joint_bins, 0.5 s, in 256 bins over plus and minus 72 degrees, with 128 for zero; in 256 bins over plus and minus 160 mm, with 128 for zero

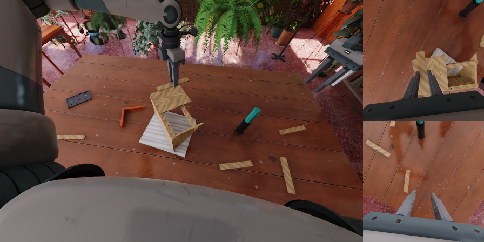R joints 101 59 -97 76 -85 94 86, 647 -528 238, 0 0 -100, 94 35 0, 50. L joints 113 29 -110 106 107 -76 17, 572 113 238, 0 0 -100, -81 -58 0, 26. Torso joints 674. Base. Camera 123 9 625, 52 8 -85, 15 -99 0

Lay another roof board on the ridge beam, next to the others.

128 127 128 127 128 128 128 100 127 128 128 127 128 128 127 0 128 48 98 128
